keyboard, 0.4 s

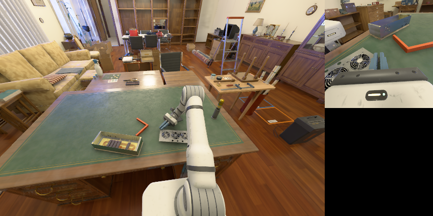R -8 669 522, -73 29 -62, -65 -1 76, 6. Base. Camera 709, 0 66 75, 100 0 0

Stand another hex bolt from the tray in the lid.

> f3 x1
